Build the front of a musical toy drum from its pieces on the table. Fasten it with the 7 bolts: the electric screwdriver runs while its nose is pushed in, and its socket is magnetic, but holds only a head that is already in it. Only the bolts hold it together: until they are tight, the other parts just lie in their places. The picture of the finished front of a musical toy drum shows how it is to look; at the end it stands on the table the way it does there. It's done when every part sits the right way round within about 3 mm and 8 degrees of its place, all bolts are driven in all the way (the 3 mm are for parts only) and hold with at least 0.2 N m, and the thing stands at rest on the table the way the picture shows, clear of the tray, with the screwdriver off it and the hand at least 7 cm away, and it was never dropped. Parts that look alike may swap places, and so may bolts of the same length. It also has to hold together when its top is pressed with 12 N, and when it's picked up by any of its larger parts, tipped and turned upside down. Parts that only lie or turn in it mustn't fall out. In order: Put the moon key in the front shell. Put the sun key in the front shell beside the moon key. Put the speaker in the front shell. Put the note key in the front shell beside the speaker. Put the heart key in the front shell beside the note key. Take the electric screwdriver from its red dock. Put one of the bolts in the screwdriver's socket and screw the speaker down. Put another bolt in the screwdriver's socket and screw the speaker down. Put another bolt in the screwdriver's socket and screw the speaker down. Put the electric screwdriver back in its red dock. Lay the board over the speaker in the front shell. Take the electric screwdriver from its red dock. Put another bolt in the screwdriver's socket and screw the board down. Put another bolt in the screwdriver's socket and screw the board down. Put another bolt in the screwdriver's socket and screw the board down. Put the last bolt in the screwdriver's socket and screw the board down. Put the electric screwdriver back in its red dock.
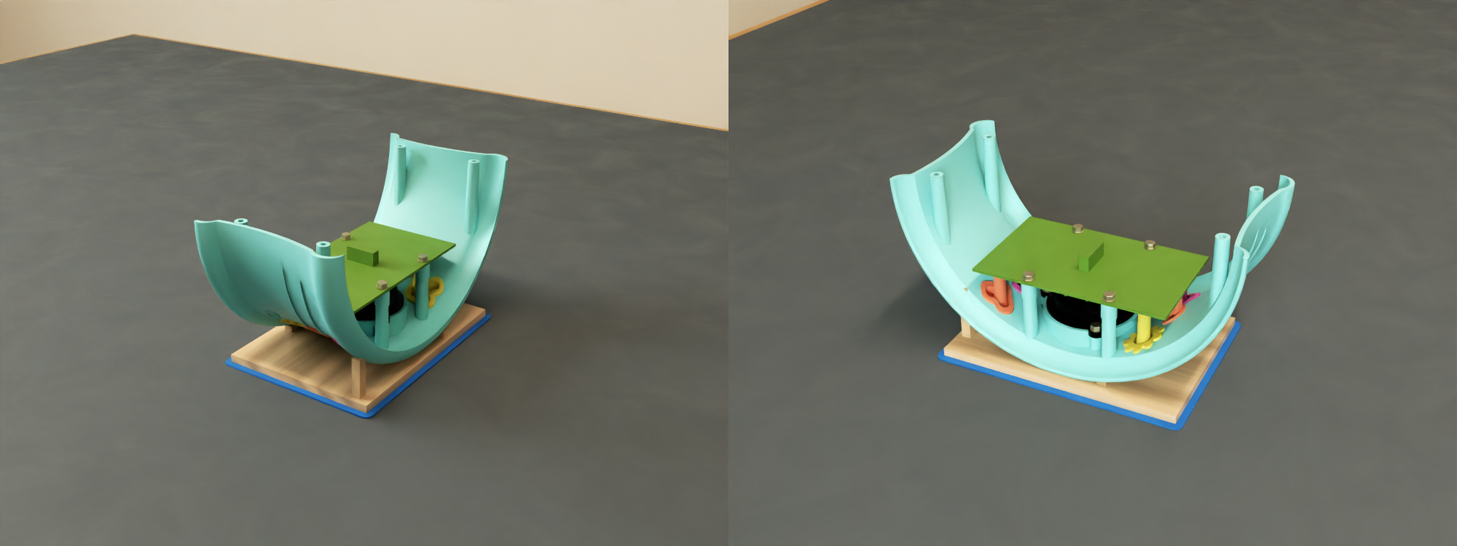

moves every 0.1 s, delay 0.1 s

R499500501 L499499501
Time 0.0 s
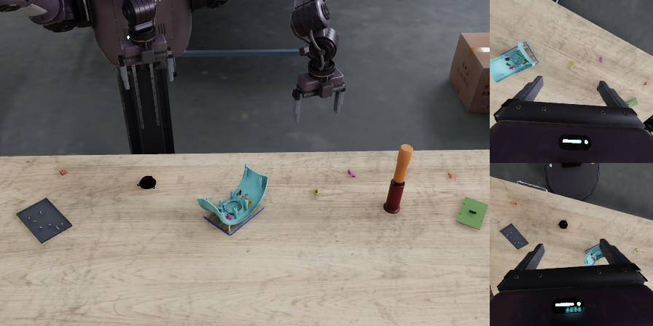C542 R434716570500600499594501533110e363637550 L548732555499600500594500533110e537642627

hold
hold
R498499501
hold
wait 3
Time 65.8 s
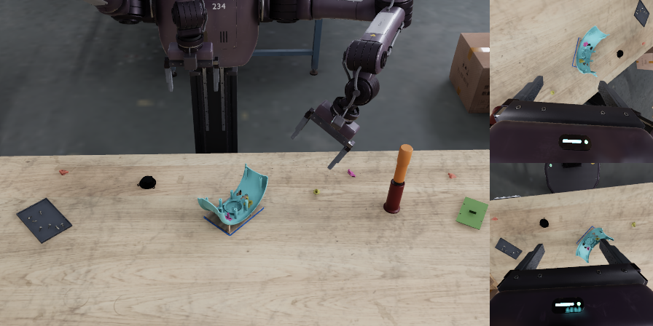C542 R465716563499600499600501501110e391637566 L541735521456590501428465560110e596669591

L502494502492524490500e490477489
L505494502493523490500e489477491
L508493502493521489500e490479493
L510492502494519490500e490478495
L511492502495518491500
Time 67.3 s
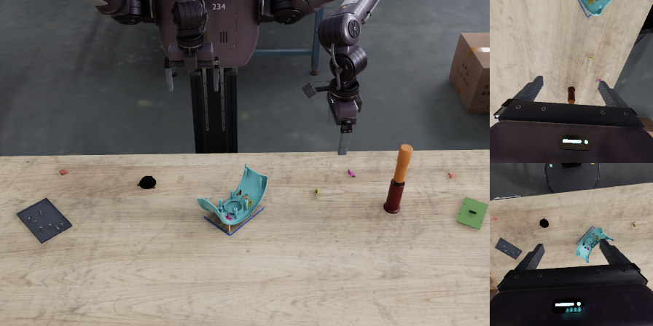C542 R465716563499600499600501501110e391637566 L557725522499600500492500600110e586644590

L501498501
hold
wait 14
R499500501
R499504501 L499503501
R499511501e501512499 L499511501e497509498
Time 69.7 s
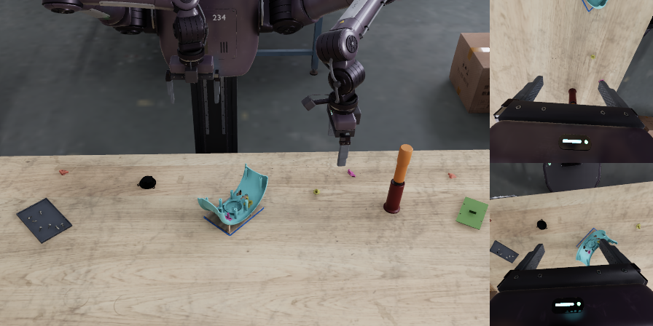C542 R465729563499600499600501501110e391650565 L558737522500600500493500600110e586656589

R499516502e500520504 L499515501e496519500
R499508502 L499507502
hold
L499499501
hold
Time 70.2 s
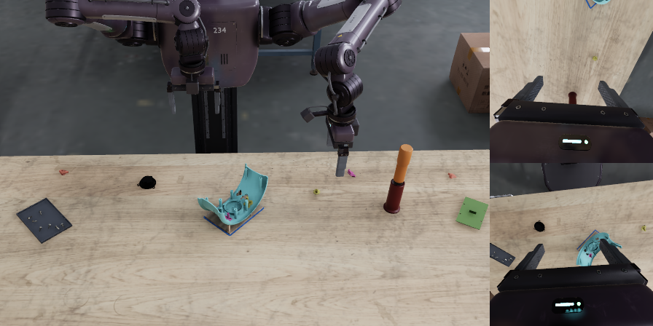C542 R465735563499600499600501501110e391655566 L558743522500600500493500600110e586661590

hold
hold
hold
hold
hold
hold
hold
hold
R499499501
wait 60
L503498499499498501500
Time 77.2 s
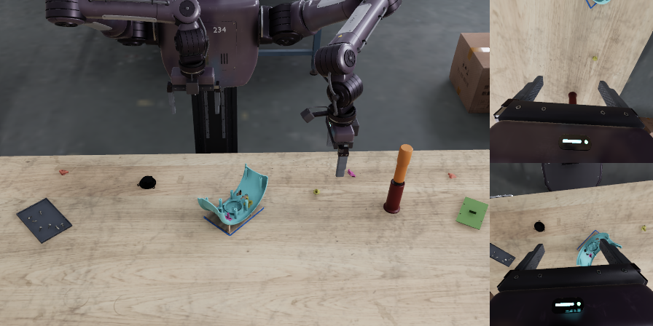C542 R465735563499600499600501501110e391655566 L558743522500600500493500600110e586661590

L509496495498496501495
L518494489497494502500
L527492483496491503490
L535490478495488503500
L541489477494485504485
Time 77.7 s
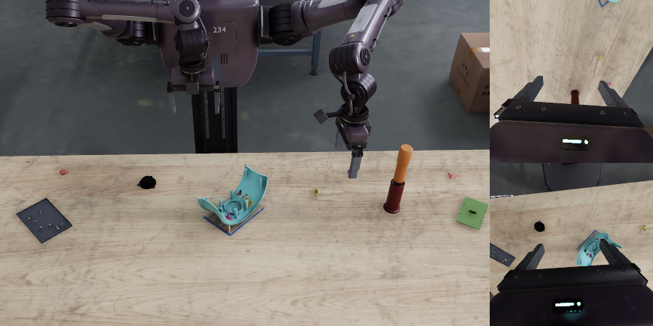C542 R465735563499600499600501501110e391655566 L568741516496600495481504598106e588663591

L544490480493484504500
L546492484494484503494
L547496490494483503500
L548499495495483503495
L550502499496482503500
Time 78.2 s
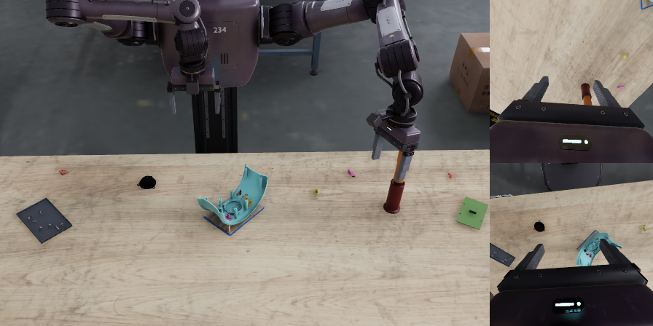C542 R465735563499600499600501501110e391655566 L593737506492598482451512586084e592668593

L550504501496482503493
L550506506497481503500e507517500
L549508511498481503494
L547512515499480503500
L543516518500480503494
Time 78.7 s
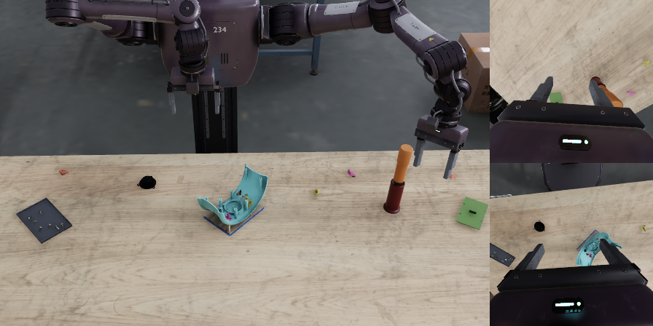C542 R465735563499600499600501501110e391655566 L621741509493596474423511563071e595676594

L540519521501479502500e505517501
L537522525501479502493
L534525528502479503500
L531527531503479503494
L528528532504479503500
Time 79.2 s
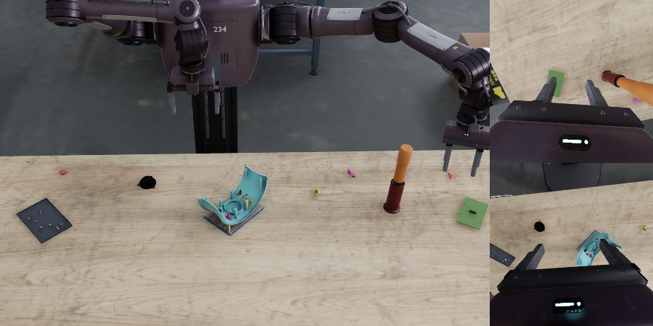C542 R465735563499600499600501501110e391655565 L643754521498597475404505528052e598684597

L525529534504478503493
L522530536505478502500
L520531538505478502494e503519502
L516532538506478502500
L512534538507477502494
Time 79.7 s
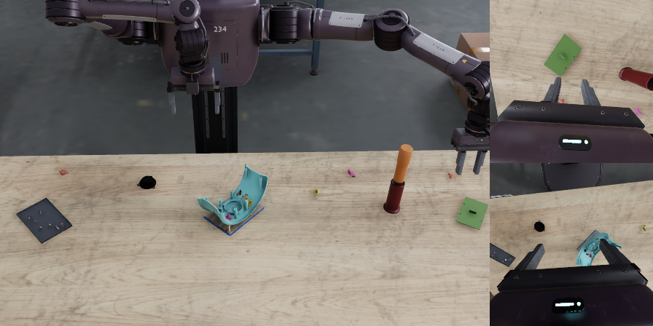C542 R465734563499600499600501501110e391654565 L656771540501599484401499487039e601693599

L507530536506478502500
L505527536507479502497
L503523532506483501500
L502518526505486501500
L500511518503490501500
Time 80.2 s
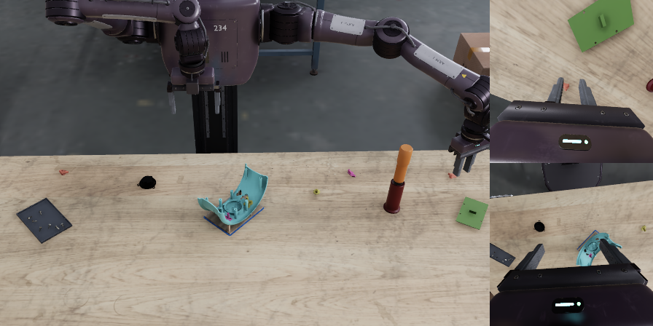C542 R465735563499600499600501501110e391654565 L661786557501600496412499453030e601698602

L498505510502494500500
L498502506
L498499503500499500503
L498498502500500500500
hold
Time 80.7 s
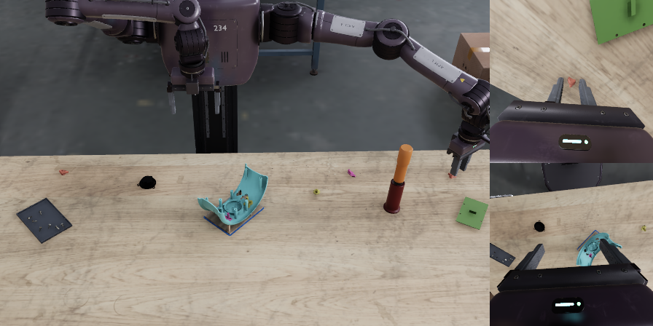C542 R465735563499600499600501501110e391654565 L661790562500600500417500444030e602699602

L498499501500500500495
hold
hold
L498498501500500500505
hold
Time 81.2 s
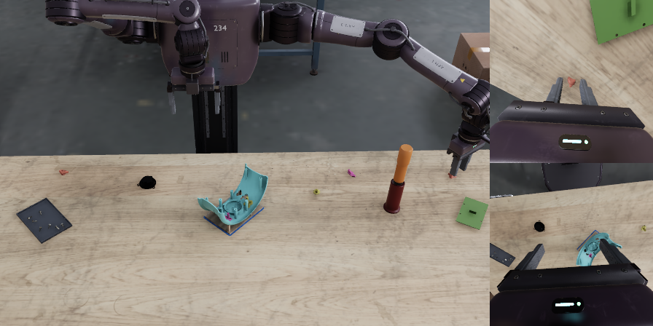C542 R465735563499600499600501501110e391654565 L661790562500600500417500444029e602699602

hold
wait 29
L498501501
L497505501501500500500
L497510501501499501500
L498514501501499501500
